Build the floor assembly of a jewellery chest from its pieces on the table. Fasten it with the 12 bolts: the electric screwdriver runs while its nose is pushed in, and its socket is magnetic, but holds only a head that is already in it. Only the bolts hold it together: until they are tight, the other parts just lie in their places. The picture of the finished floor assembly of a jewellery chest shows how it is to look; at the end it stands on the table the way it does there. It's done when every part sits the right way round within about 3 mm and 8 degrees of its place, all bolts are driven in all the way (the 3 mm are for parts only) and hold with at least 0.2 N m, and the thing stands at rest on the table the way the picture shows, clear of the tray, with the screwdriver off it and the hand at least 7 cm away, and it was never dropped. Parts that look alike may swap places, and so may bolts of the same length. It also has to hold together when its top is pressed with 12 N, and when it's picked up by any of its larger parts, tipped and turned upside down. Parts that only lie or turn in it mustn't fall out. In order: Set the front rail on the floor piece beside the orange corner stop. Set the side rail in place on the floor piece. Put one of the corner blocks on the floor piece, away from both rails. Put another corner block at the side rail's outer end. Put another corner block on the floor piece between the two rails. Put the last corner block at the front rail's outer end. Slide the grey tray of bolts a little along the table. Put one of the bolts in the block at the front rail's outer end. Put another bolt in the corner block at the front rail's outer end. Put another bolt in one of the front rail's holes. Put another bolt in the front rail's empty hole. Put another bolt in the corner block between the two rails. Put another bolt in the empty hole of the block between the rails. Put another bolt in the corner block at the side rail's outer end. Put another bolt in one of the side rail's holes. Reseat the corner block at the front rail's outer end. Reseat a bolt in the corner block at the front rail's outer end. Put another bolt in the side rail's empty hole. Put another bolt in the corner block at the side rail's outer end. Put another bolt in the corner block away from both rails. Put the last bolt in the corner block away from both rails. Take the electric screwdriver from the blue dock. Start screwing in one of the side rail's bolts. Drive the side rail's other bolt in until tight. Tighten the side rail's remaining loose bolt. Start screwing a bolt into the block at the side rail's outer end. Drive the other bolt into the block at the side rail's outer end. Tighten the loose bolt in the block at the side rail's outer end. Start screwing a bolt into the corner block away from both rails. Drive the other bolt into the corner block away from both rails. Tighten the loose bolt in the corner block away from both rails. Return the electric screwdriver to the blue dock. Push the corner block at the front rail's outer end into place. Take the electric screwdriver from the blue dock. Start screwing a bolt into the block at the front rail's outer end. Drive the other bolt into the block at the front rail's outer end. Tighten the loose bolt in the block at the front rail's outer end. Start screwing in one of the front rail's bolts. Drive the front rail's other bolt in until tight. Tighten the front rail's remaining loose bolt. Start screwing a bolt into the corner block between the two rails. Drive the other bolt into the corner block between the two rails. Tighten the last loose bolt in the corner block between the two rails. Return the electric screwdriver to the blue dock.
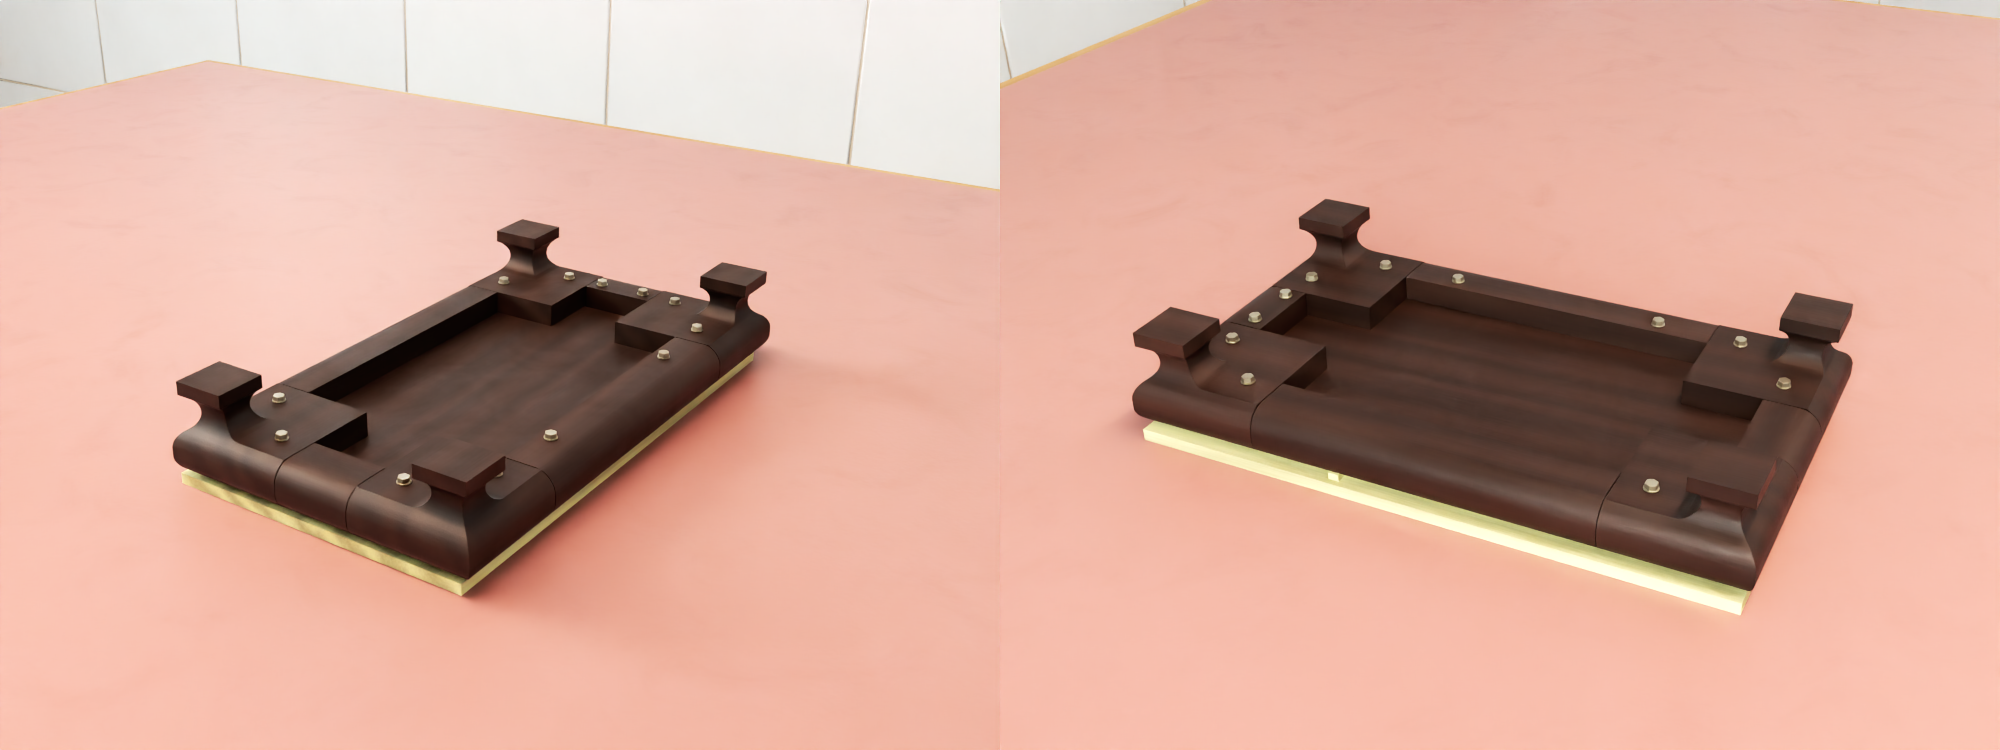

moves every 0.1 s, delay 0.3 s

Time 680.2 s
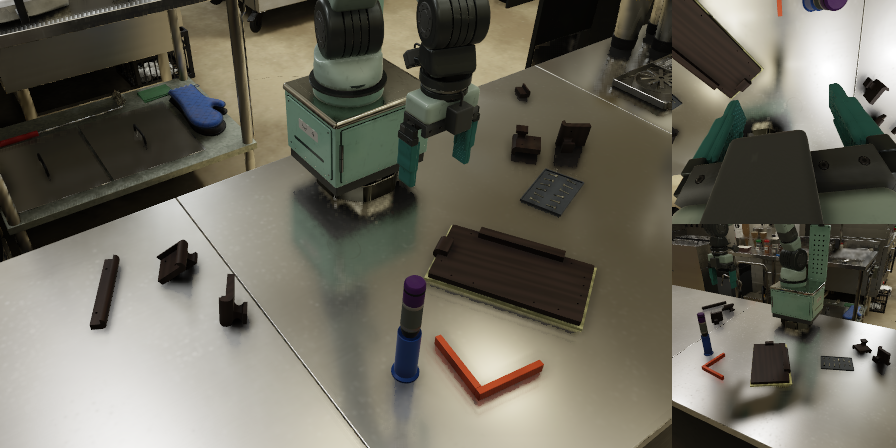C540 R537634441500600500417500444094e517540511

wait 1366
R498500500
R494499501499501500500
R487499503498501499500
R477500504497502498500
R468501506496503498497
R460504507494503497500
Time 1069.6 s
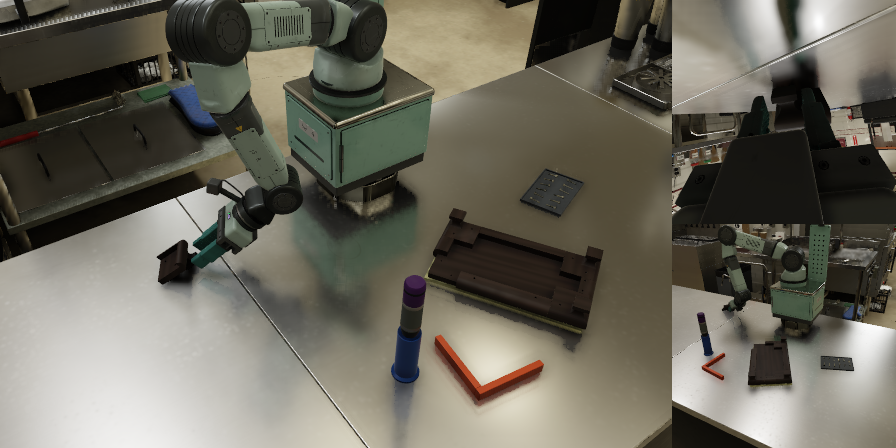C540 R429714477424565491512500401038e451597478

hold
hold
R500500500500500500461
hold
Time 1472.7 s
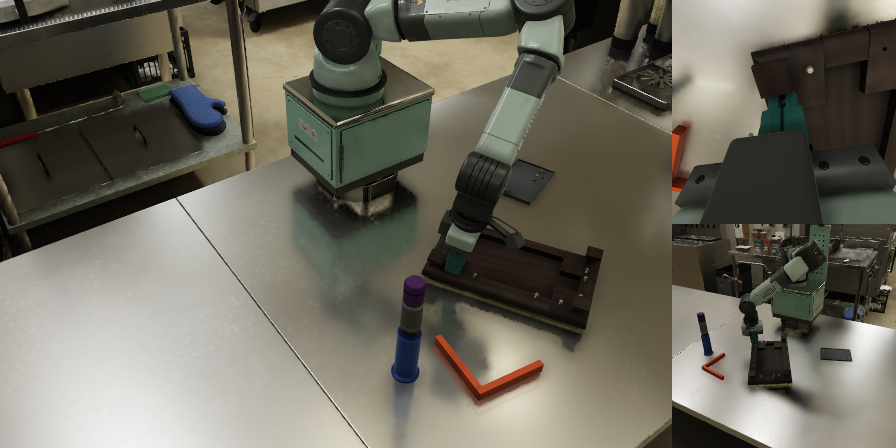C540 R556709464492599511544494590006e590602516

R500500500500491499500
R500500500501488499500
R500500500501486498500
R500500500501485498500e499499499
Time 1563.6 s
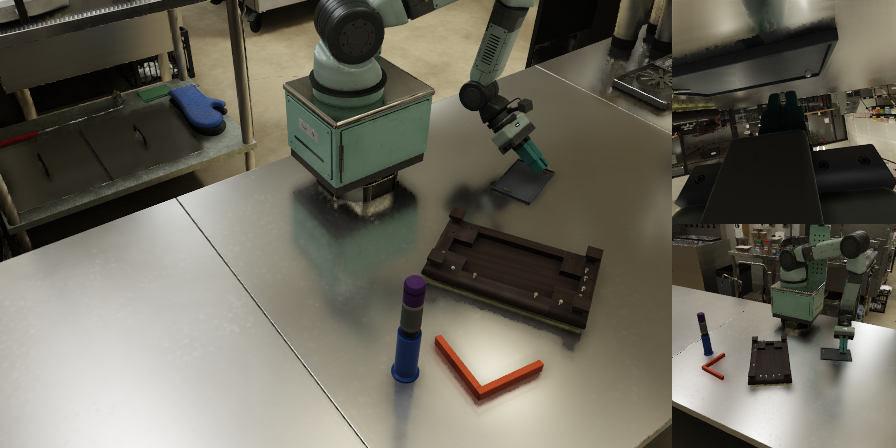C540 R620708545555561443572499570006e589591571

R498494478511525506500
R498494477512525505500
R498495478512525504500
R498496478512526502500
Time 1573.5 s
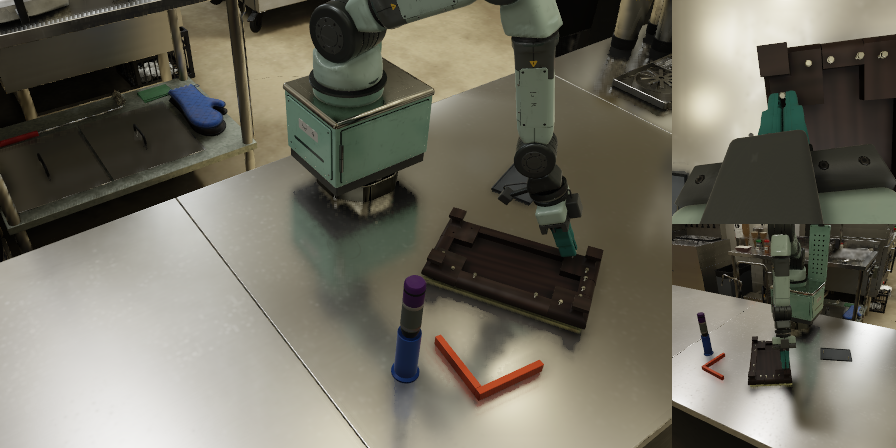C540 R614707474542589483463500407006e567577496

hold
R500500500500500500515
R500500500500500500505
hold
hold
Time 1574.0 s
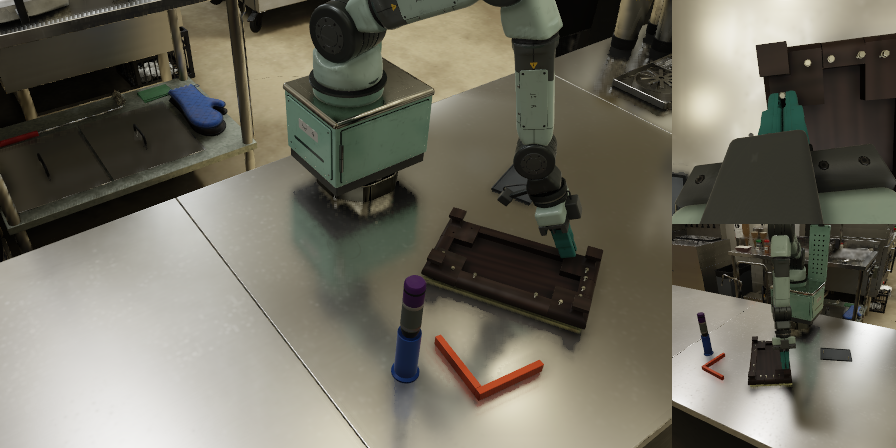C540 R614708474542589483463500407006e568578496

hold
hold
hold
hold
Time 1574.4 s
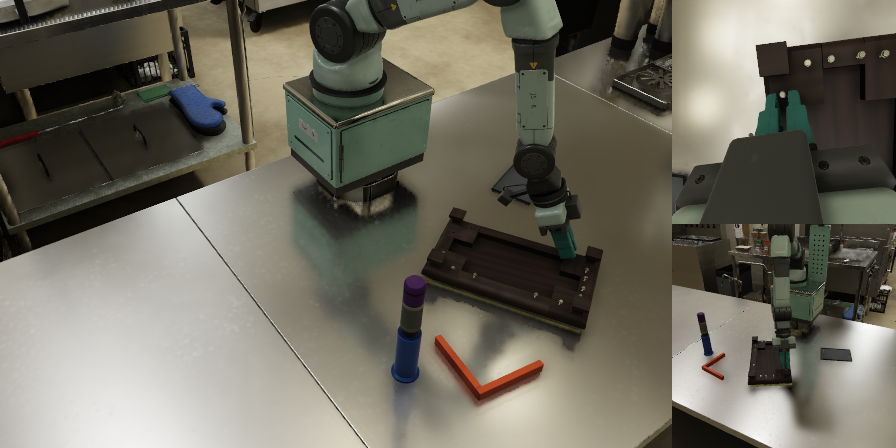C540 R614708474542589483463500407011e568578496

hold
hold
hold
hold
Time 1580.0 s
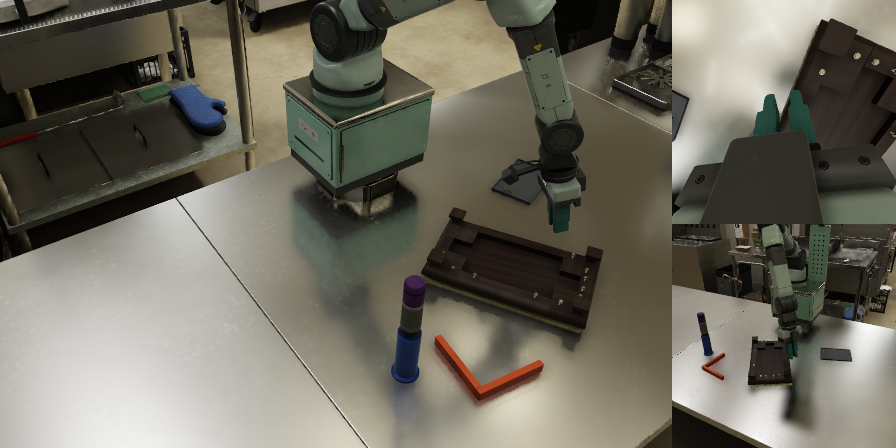C540 R609700489515599503522499403015e557572490

R494500520495477511500
R495500520493476511503
R495500519492476510500
R495500520492476509497
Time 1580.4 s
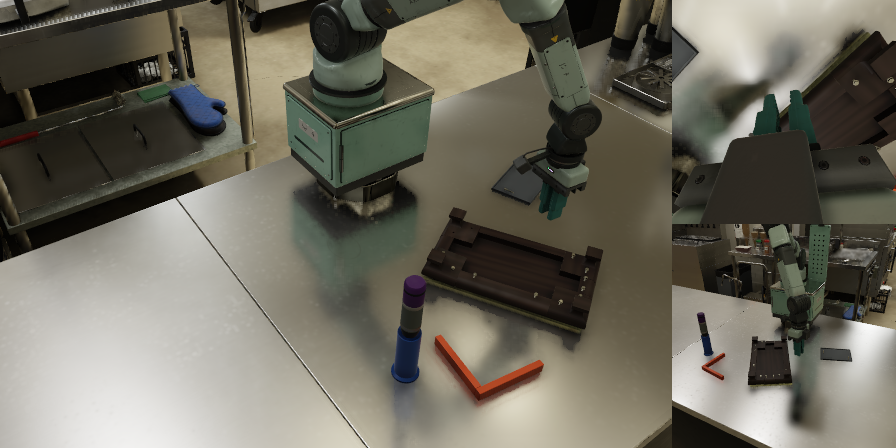C540 R607700498497600498556500417015e563573495

R494501520491477509500
R495501520489476508500
R496500519489476507500e517499533
R496501520489476505500
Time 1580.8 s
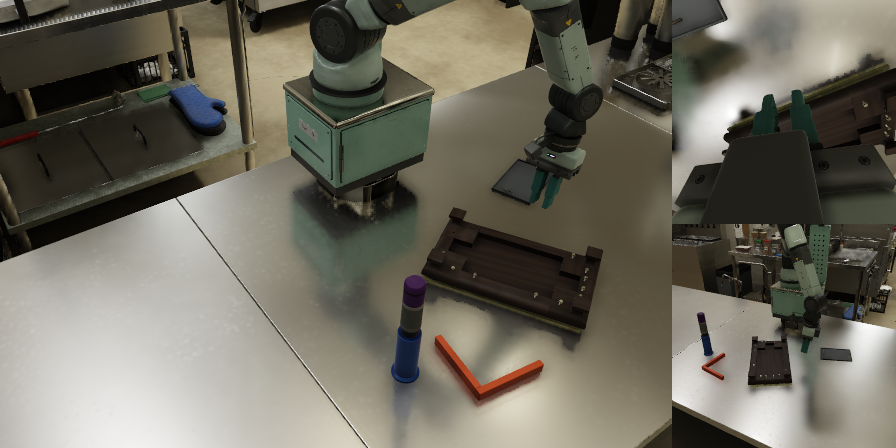C540 R605700505488598483580500440014e571572508

R494502521488476504500
R495502521488476503500
R495502520487477503505
R495503519487477502500
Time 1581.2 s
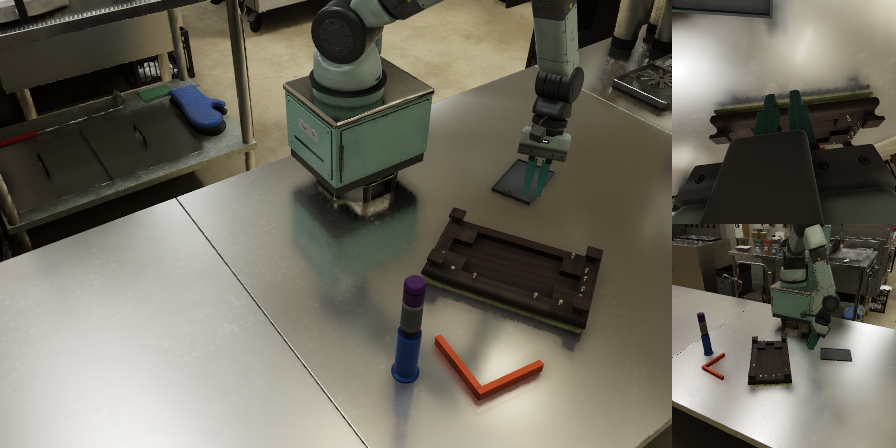C540 R602701514490592462596499473014e578571524

R495504520487475500500
R494504519487476499497e510511537
R494504521488477498500
R495504520488476496500
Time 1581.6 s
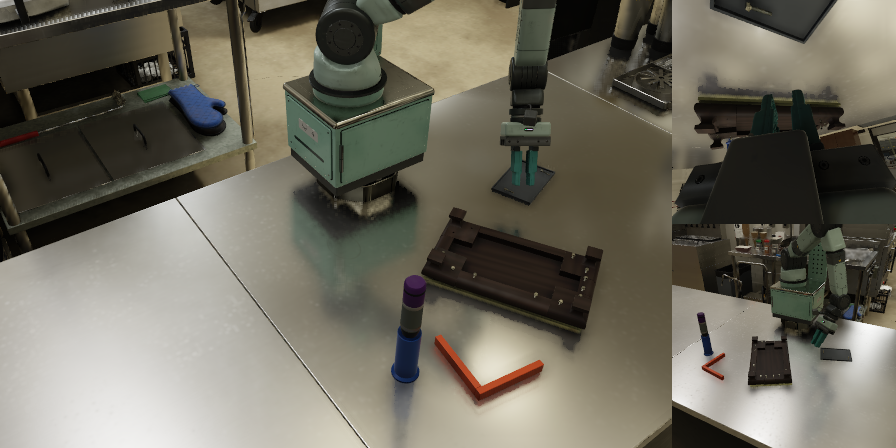C540 R600702523506583444600499510019e583574543

R495505520488476495500
R495507520488476495500
R495508520489476494500
R495509518491479493500
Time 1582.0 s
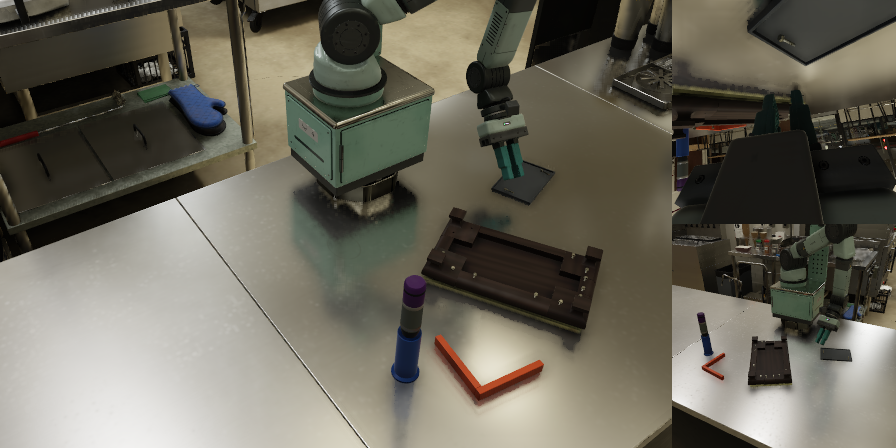C540 R597704533536569437587499549016e587582559

R496510515493482494500
R498509510495487496500
R498507507497492497500
R499504503
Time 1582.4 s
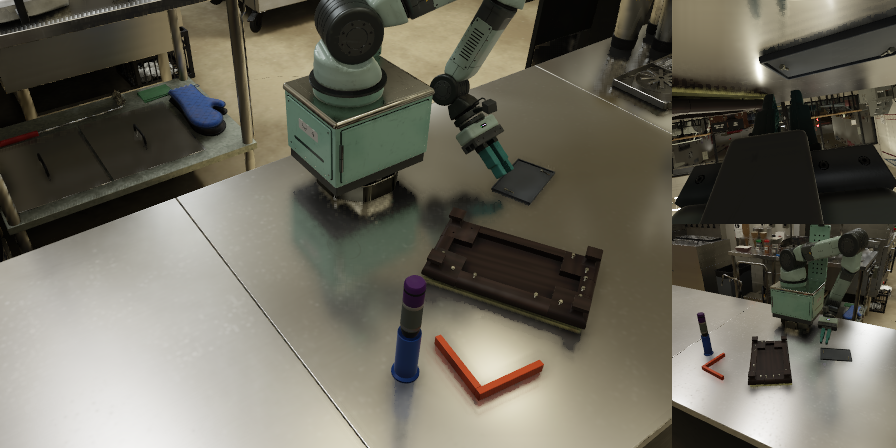C540 R595708540560557443569500572016e590597574

hold
R500500500500500500500
hold
hold
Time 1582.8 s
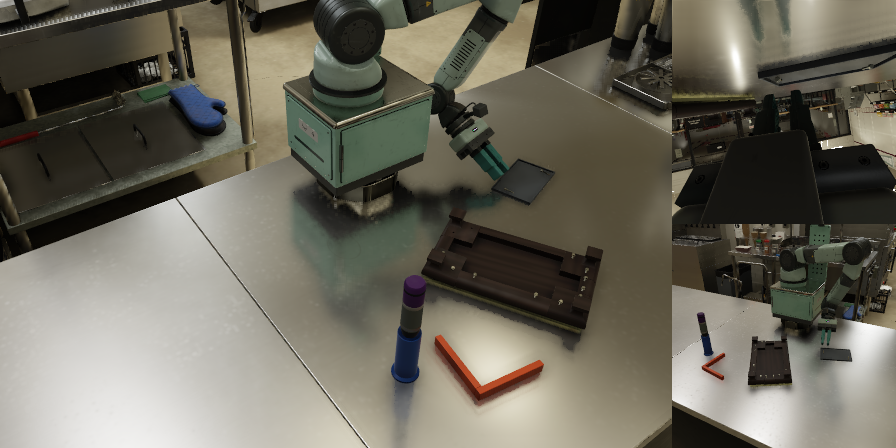C540 R595709541563554445566500575016e590603577

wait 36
R501501498500500500503
R503502496
R505503493500500500496
R506504491
R507505491500500500496
R506505492
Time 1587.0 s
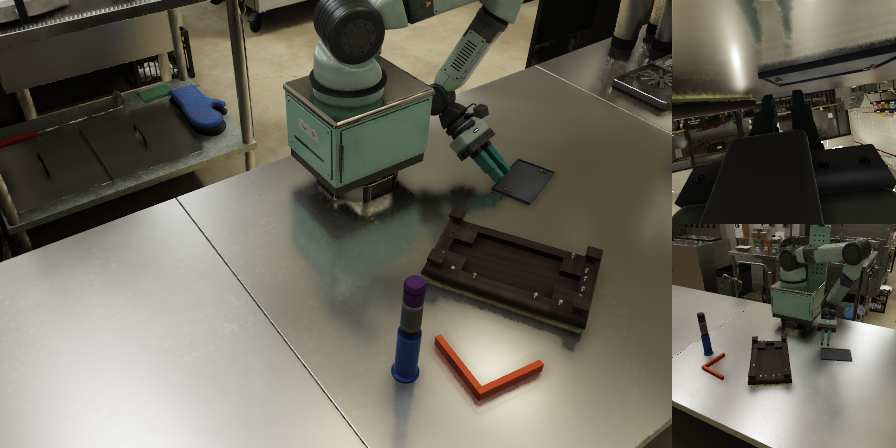C540 R596710540563554445566500575019e591603576

R505505495
R503505498
hold
R501501501
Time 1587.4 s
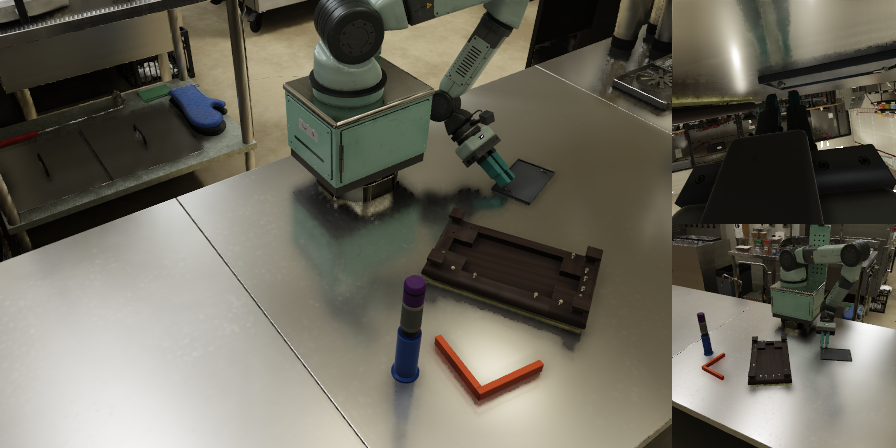C540 R599712536563554445566500575011e592605573

R502501502
R502501503
hold
R500501501
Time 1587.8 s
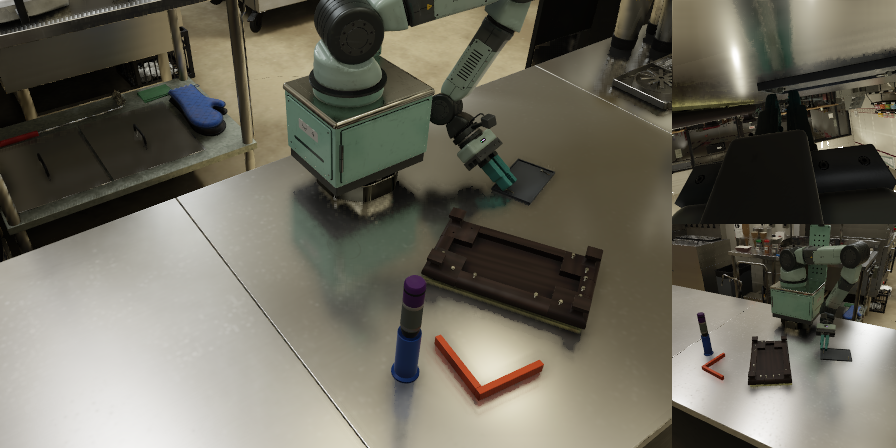C540 R600713536563554445566500575011e592606573

hold
R500502500
R500503500
R499502500
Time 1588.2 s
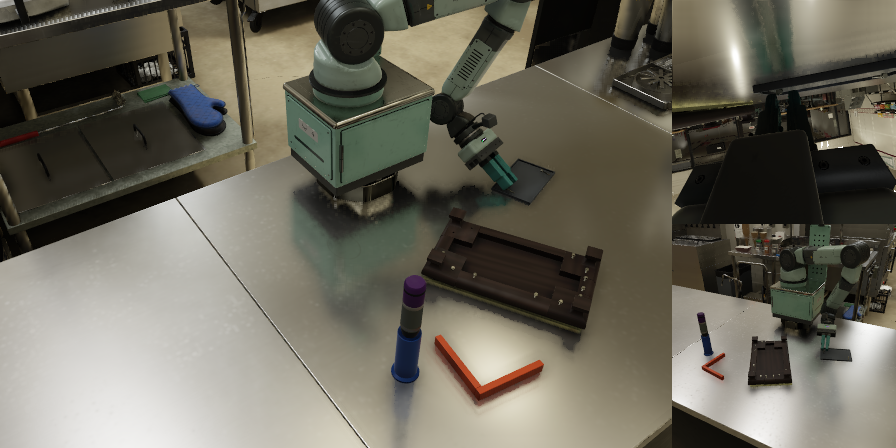C540 R600714537563554445566500575011e592606574

R499501500
hold
hold
R500501500500500500489
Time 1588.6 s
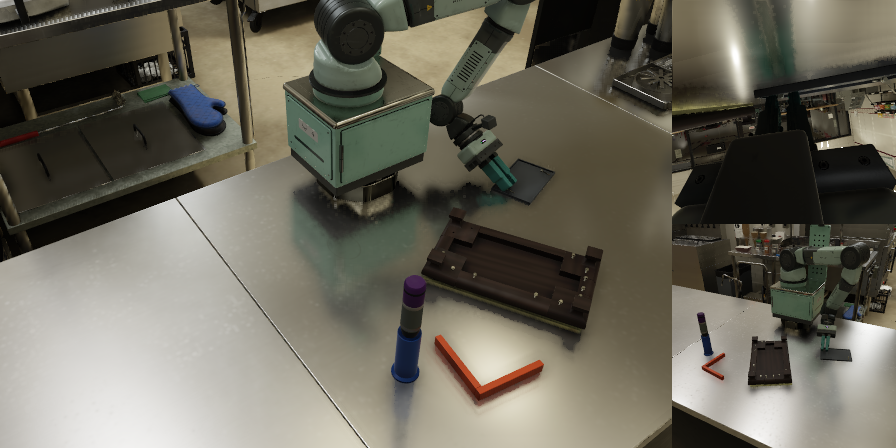C540 R600715537563554445566500575011e592607574

hold
hold
hold
hold
hold
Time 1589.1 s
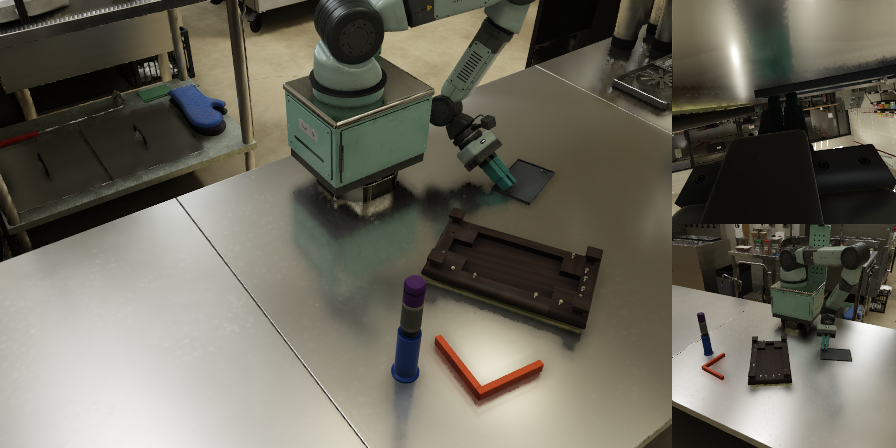C540 R600715537564554445566500575006e592607574

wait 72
R500499500
R500496500500501501500
R500492499501504501500
R498488497502508502500
R497486495504514503500
R495487493505520504500
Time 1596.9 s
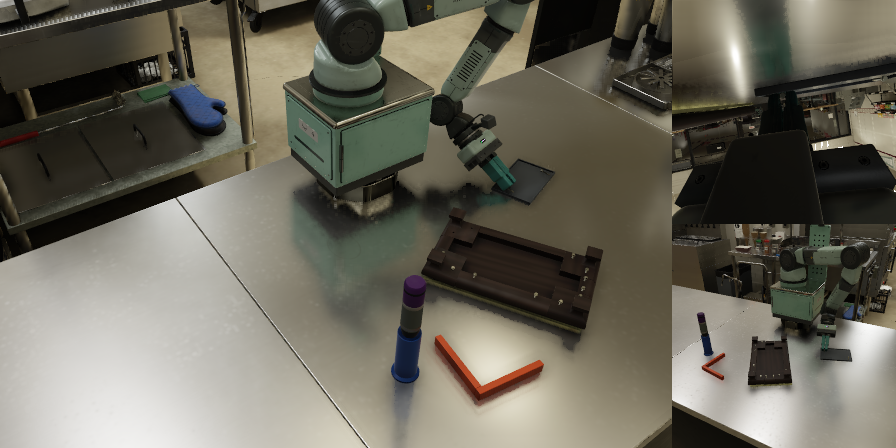C540 R600713537562555444567500575006e592604573

R494490492507524504500
R494492492508526504500
R494494492508527504500
R494495492509527503500
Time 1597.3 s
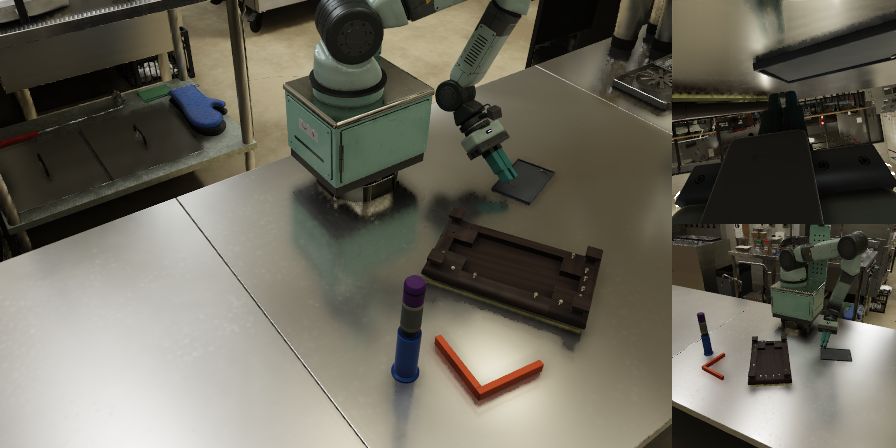C540 R597708534541562434585499552006e590591566

R494496492509527502500
R494496492509527501500
R494496491509527500500
R495497491509527499500
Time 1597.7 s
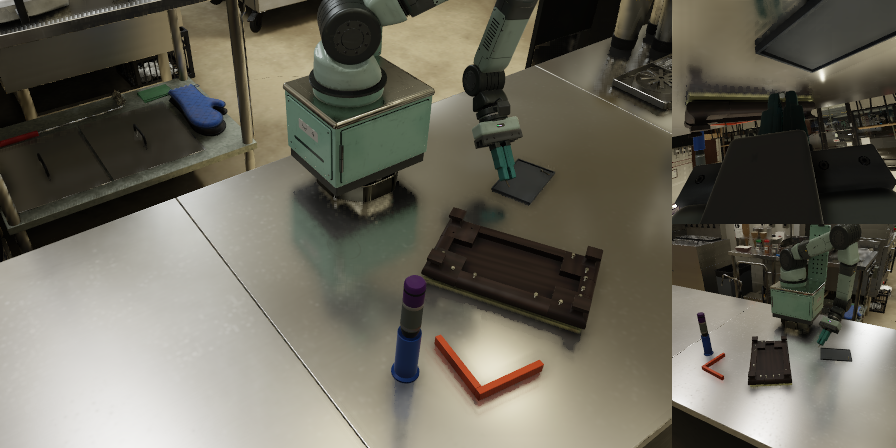C540 R595705531514572432598499519006e588582554

R494497491508527498500
R494497492508526497500
R494498492508526496500
R494498492508527495500
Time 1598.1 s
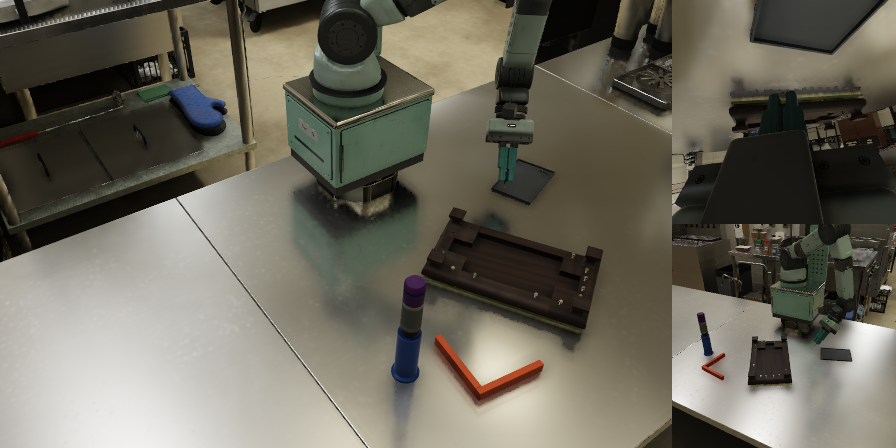C540 R593704527488580442597499477006e586578541

R494498492507527495500
R493498492507527494500
R493498491506527493500
R493498491505527493500
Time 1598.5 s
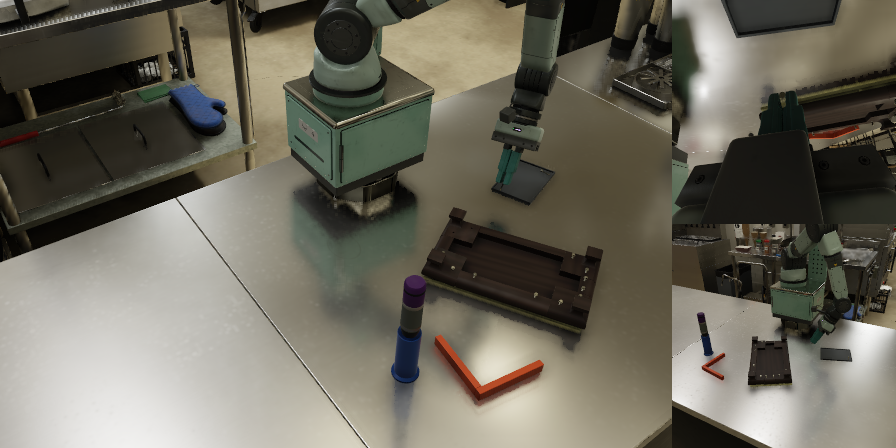C540 R590703523472588463577498437006e582575528

R493498492505527492500
R494498492504526492500
R494499492503526492500
R494499492502527491500
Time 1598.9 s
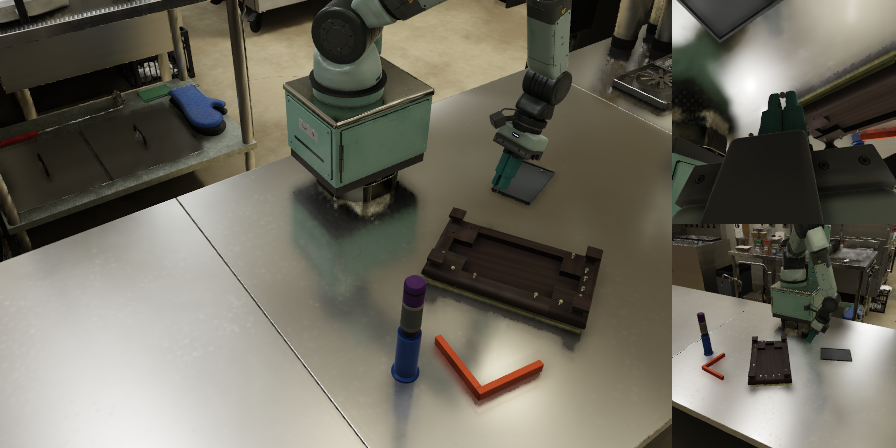C540 R587702520470593480549497413006e575571517

R494498492501527491500
R494499491500527491500
R494499491499527491500
R493499492498527492500
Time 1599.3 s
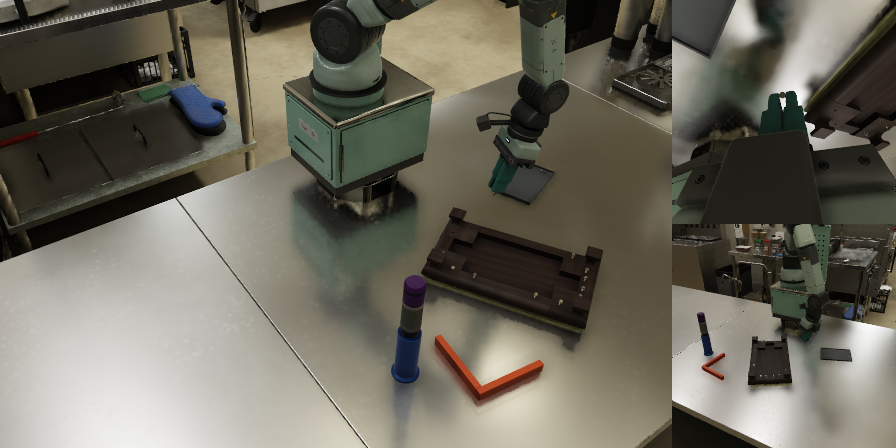C540 R585701516478597495511497401006e569567511

R493499492497526492500
R494500492496526492500
R494500492495527492500
R494499492495526493500
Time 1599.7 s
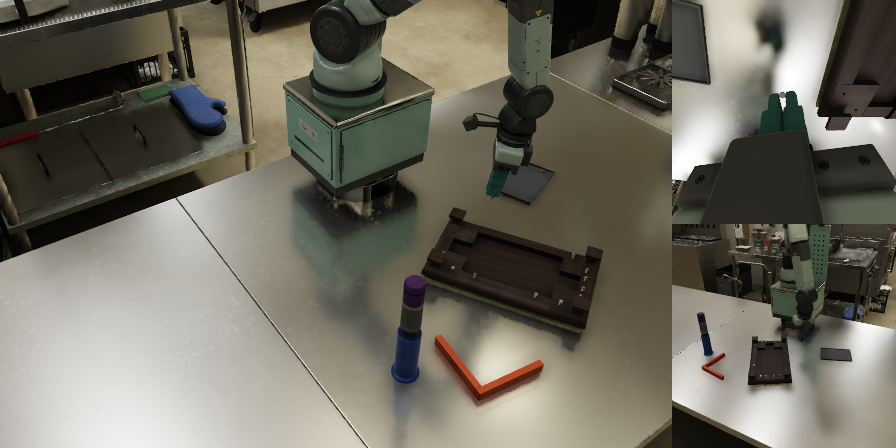C540 R582701513490600500470497405006e566563512

R494499492494526494500
R494500492493527494500
R494500492492527495500
R494500491492526496500
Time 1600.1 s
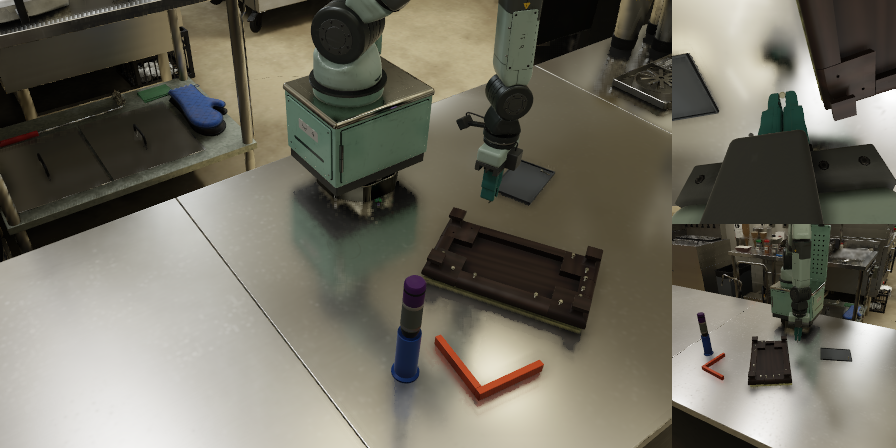C540 R579701509502600493430497429006e569561521

R494500491492526496500
R493501492492527497500
R494501492491526499500
R494502492491526500500
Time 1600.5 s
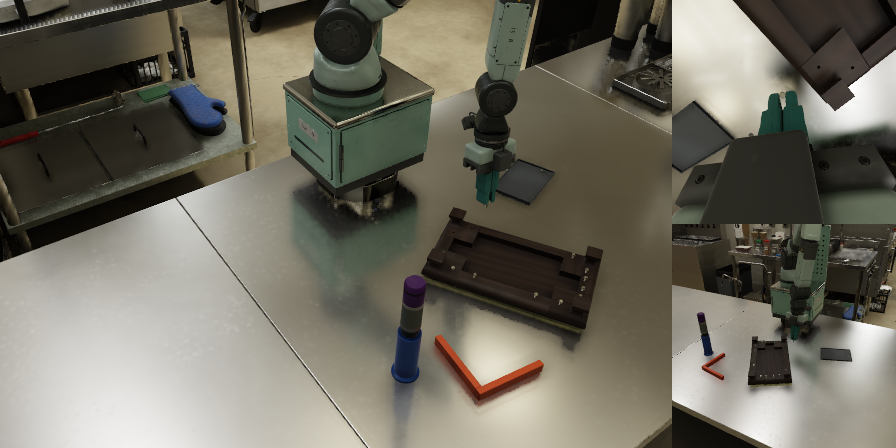C540 R577701505504598482409496459006e574563533

R494502492491527500500
R493503492491527500500
R494504492491525501500
R495505493493522502500
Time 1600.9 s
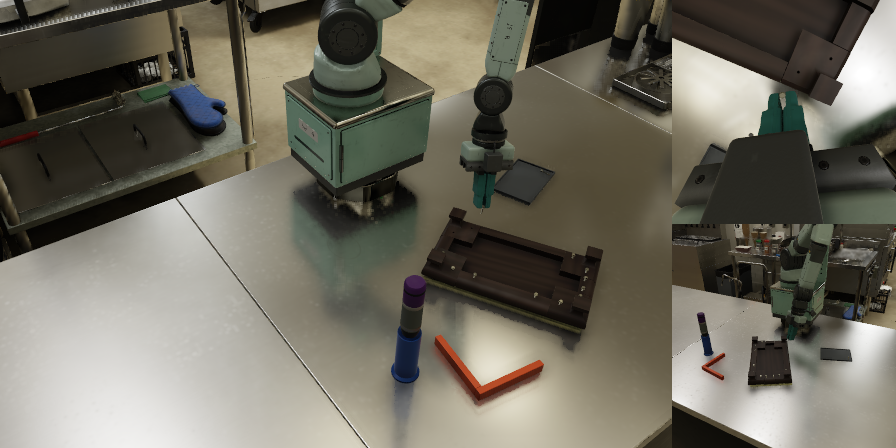C540 R574701501496595469400496499006e580568545

R497505495495517502500
R498504497496511502500
R498503499497506501500
R499501500499503500500
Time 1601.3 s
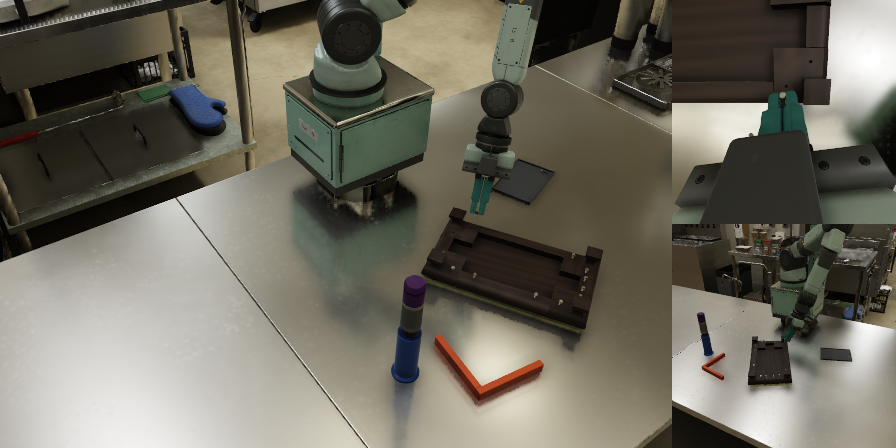C540 R572703498482591462406496535006e585576555

R500500500
hold
hold
hold
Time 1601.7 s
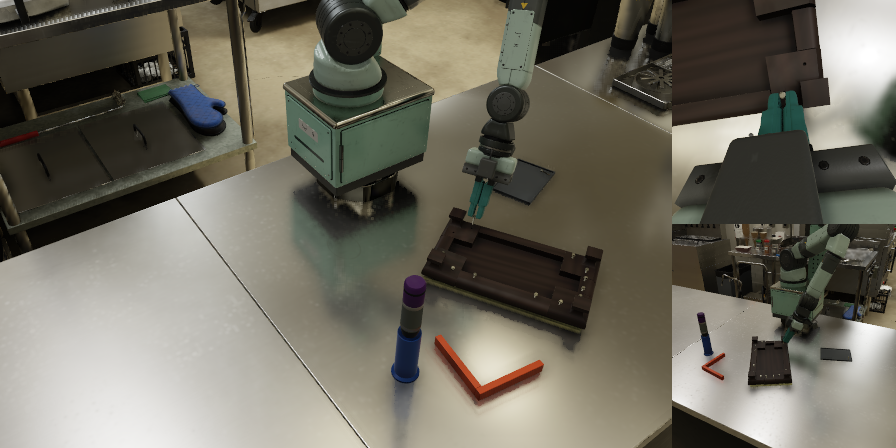C540 R571704498478590461410497543006e586579558

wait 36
R499502499
R499503499500500501500
R500504499500501501500
R500504500
R499503500500502500500
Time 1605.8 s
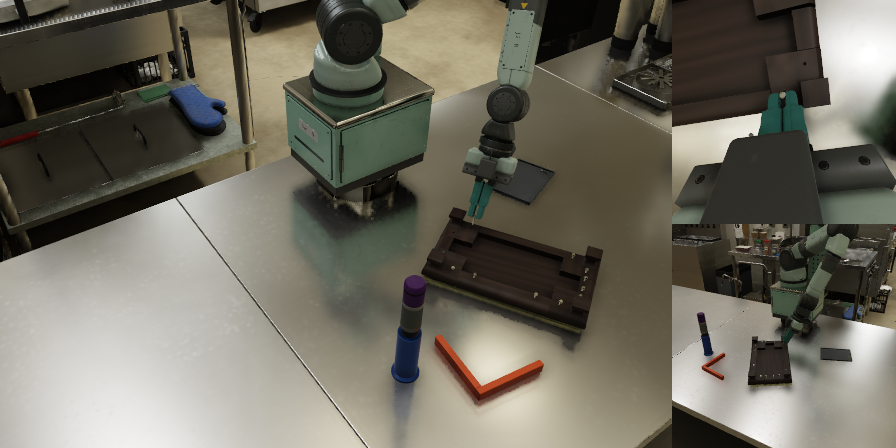C540 R571705497478590461410496543006e586580557

R500502500
R500502500500502500500
R500502500500503500500
R501502500
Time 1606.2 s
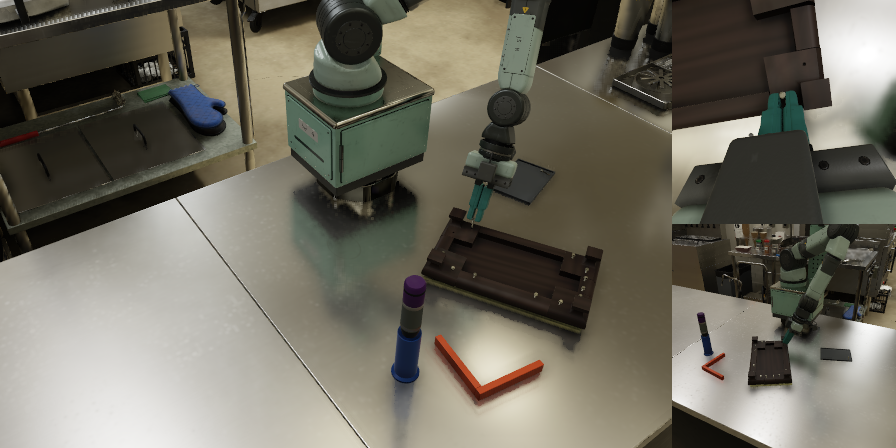C540 R571706497477589462411496545006e587581557

R501502500500502500500
hold
R499501500500501500500
hold
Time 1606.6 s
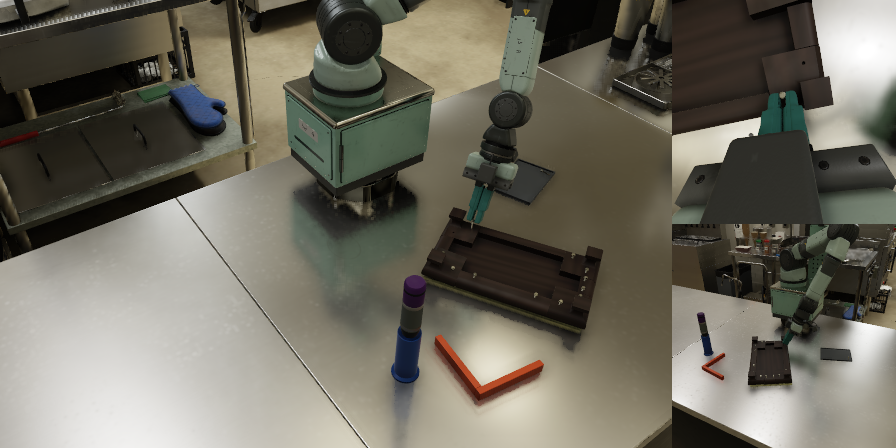C540 R571707497475589462412496548006e588582557

R500500500
hold
hold
hold
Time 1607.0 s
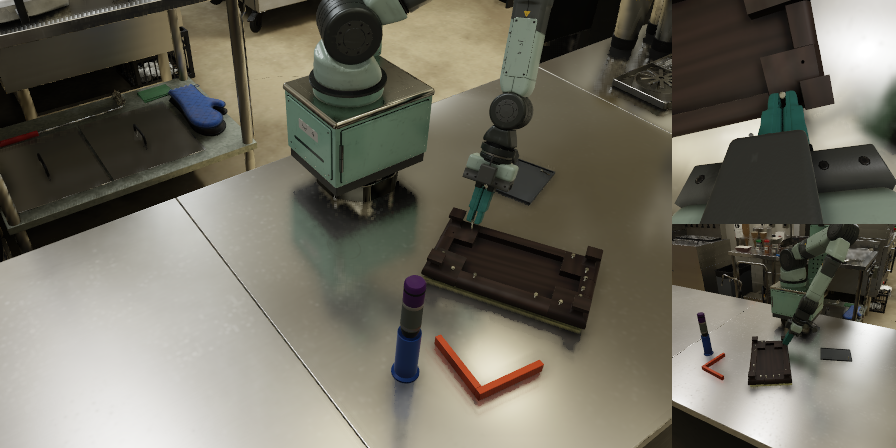C540 R571707497475589463413496549006e588582557

hold
R500501499
hold
R500502500
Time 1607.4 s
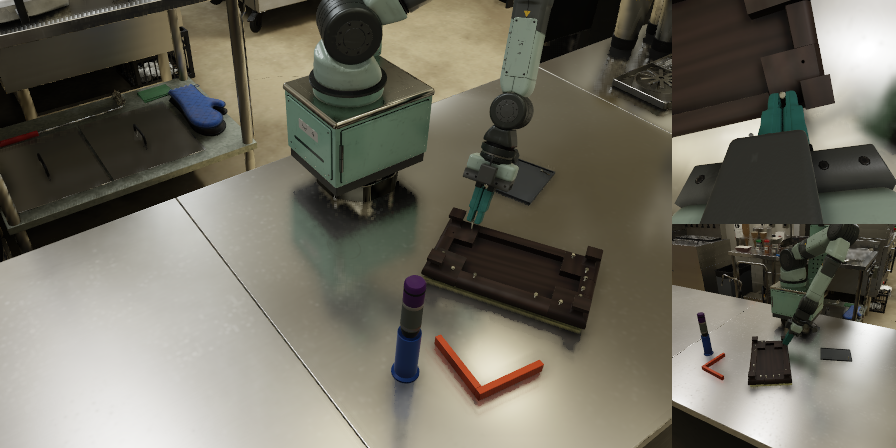C540 R571707497475589463413496549006e588582557

hold
R500501500
R500501500
R500501500500500500515
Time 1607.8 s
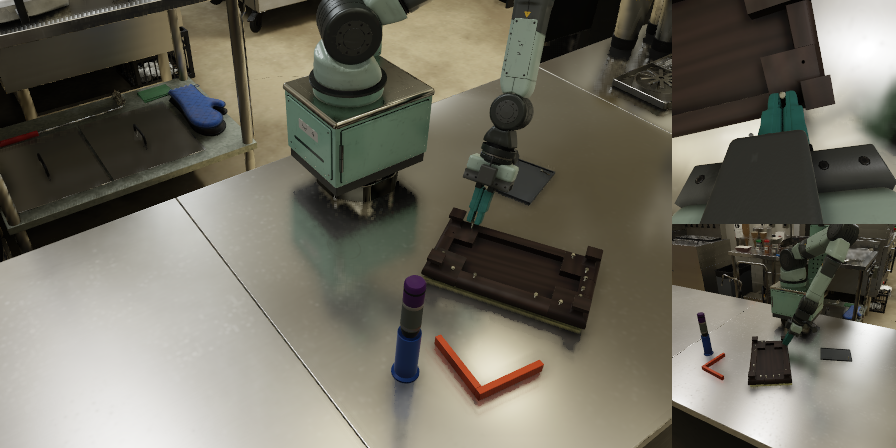C540 R571708497475589463413496549006e588583556

R500500500500500500505
hold
hold
hold
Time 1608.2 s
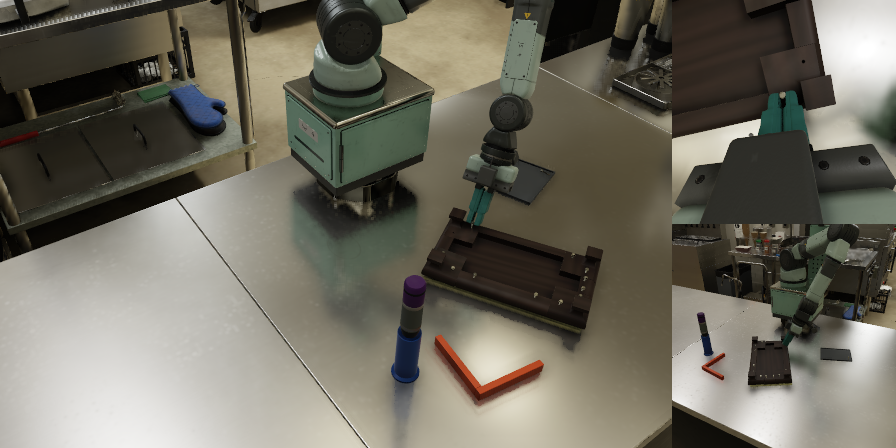C540 R571708497475589463413496549021e588583556

hold
hold
hold
hold
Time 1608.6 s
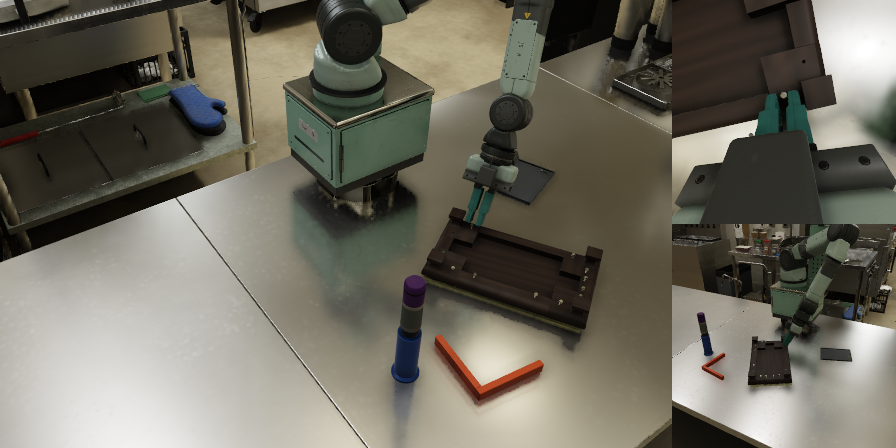C540 R571708497475589463413496549011e588583556

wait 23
R500499500
R501497501
R502493502500498500500
R503490504501494499500
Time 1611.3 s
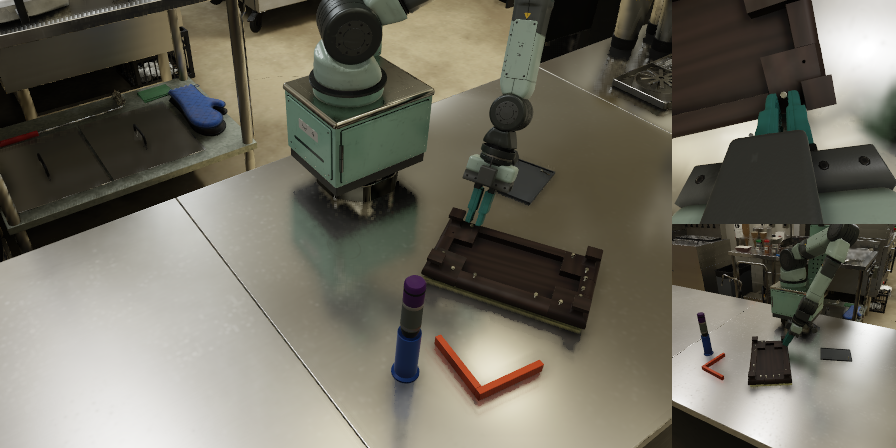C540 R571708497475589463413496549011e588583556

R504488506503490498500
R507488508505483498500
R509490510507478498500
R510493511508475498500
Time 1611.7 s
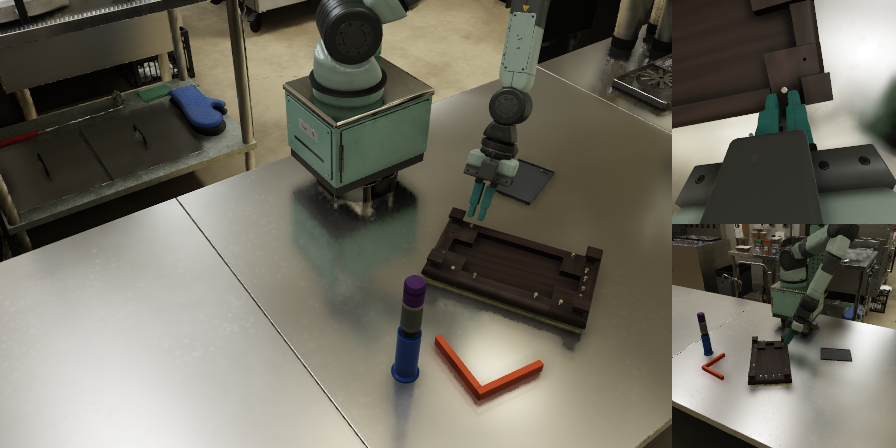C540 R573704499479590463409496541011e585577557

R510496512508473499500
R510498512509473500500
R510498512509473500500
R510498511509473501500
